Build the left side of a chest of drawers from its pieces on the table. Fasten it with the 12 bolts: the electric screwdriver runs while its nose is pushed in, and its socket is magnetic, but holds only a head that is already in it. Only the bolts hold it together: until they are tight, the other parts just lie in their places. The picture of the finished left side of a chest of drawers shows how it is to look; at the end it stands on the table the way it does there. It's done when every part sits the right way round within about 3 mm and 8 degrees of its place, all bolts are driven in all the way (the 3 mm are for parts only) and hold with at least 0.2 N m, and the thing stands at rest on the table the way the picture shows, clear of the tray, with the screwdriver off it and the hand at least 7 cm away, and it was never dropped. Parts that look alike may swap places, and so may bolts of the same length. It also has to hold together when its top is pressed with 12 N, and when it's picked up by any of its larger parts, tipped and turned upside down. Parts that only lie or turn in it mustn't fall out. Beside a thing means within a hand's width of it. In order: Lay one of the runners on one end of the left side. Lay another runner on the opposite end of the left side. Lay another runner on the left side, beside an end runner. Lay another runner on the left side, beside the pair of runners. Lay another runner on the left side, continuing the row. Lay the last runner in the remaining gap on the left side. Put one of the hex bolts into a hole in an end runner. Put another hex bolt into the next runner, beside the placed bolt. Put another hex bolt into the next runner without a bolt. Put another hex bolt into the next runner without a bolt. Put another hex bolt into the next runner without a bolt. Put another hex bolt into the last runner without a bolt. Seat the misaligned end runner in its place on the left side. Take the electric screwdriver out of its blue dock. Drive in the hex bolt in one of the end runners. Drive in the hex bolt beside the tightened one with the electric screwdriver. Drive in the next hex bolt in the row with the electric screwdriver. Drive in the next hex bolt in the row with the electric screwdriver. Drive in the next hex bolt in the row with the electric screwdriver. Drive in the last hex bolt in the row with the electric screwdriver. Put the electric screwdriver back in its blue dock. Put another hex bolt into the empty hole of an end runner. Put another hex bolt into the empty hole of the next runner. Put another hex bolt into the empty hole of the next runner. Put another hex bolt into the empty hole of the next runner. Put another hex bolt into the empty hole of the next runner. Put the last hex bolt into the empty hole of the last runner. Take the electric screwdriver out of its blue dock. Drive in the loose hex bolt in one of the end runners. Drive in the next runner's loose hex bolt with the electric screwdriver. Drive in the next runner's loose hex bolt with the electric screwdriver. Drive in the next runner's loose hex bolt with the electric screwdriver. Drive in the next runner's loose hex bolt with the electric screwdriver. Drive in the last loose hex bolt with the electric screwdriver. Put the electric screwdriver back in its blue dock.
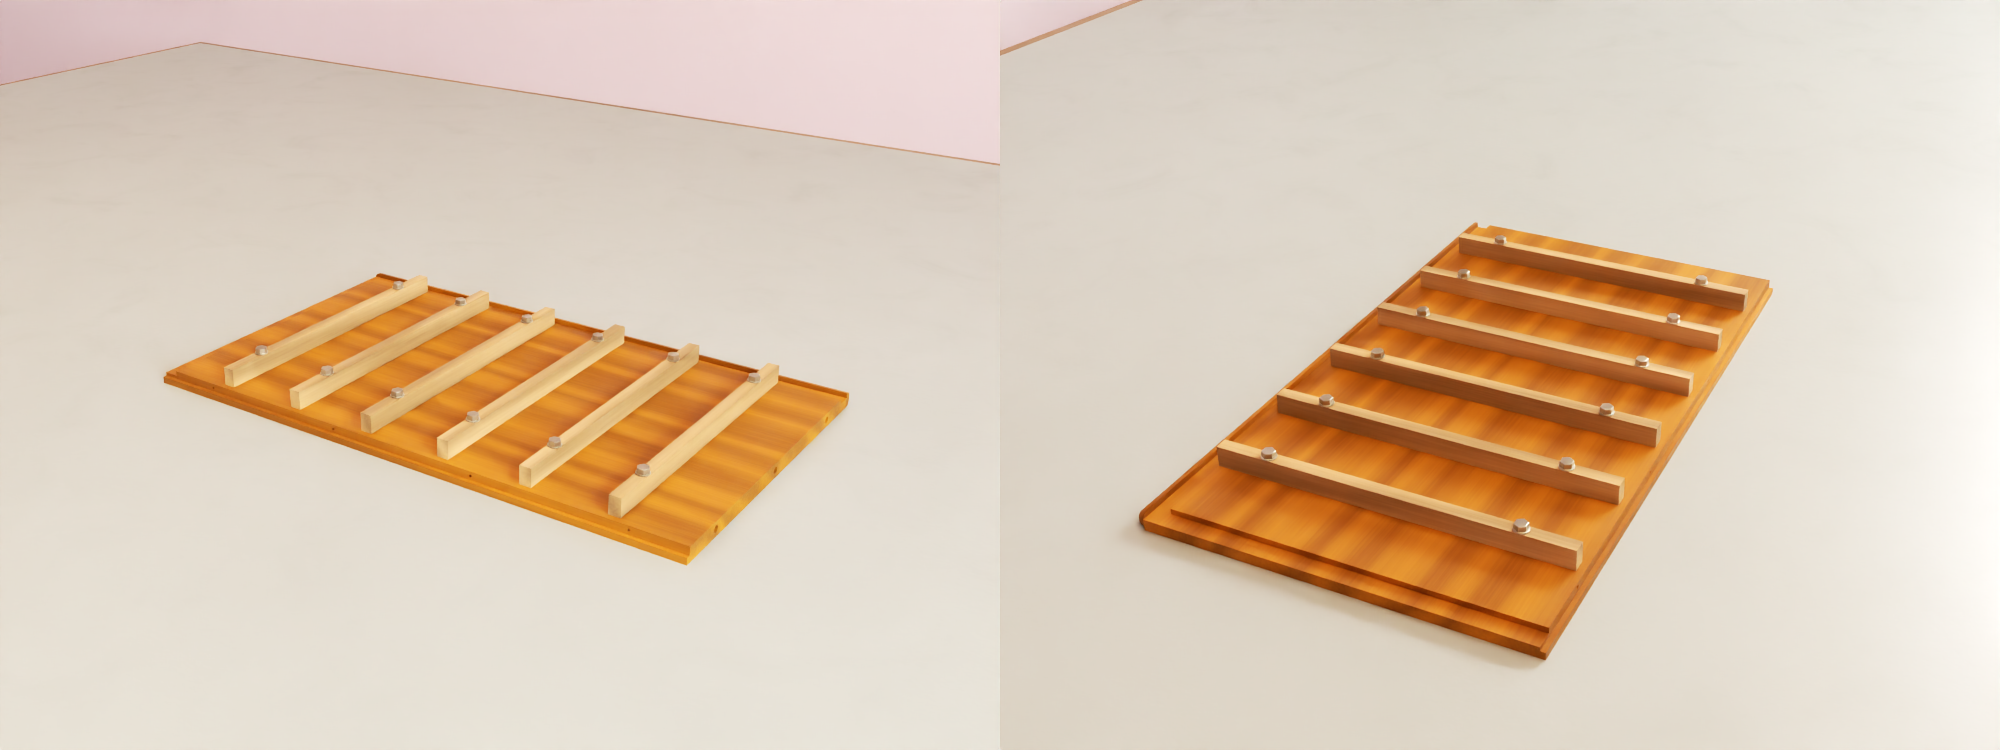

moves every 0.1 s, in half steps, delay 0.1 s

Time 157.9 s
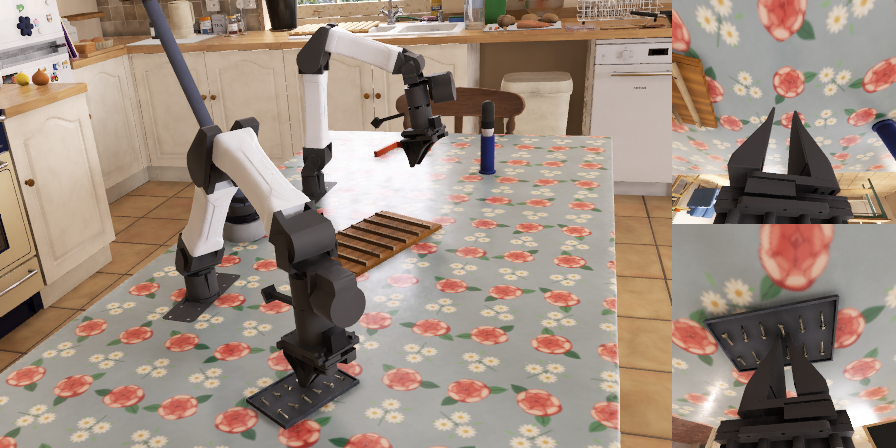C523 R474659469503600496573501569010 L539639672513598489565500576023

hold
R500518504501500504497
hold
hold
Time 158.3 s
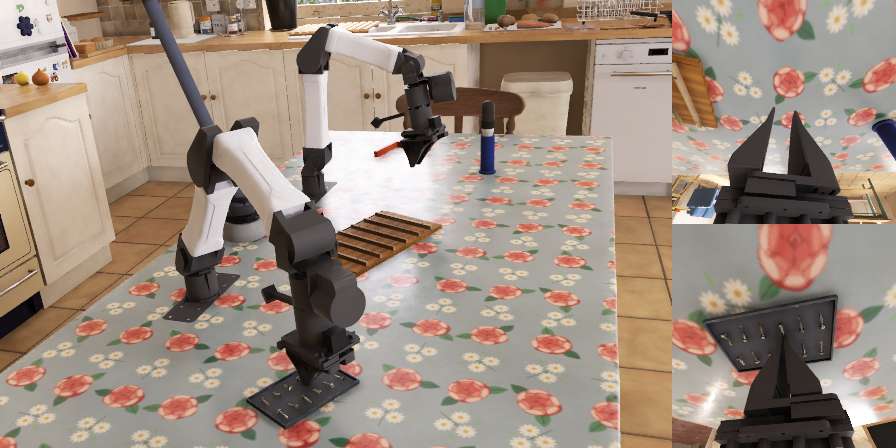C523 R474659469503600496573500569002 L539639672513598489565500576023

hold
hold
R499516503501500504505
hold
hold
L501498504501500497500
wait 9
R499512503501500502500 L503500501501500497495
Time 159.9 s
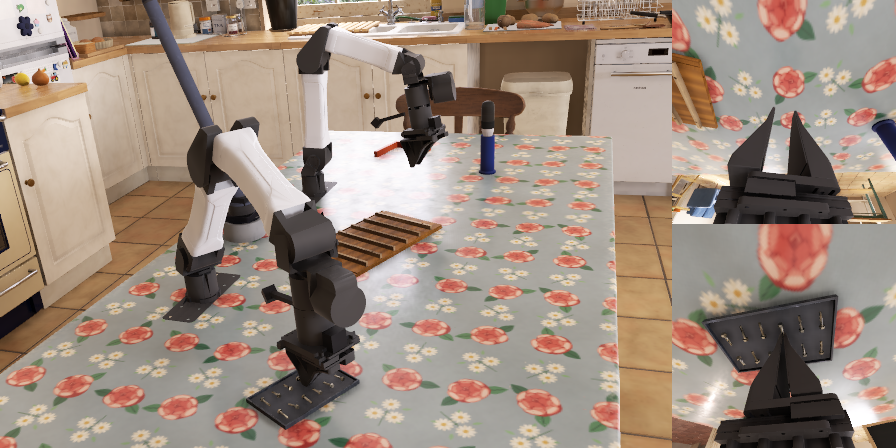C523 R474659469503600496573500569002 L539639672513598489565500576023

R504492500498500501500 L508506493502504495500
R510468498495500498500 L514514481503510492495
R517450504498502494500 L522520459503518486500
R527440513499502492500 L530522439503524480500
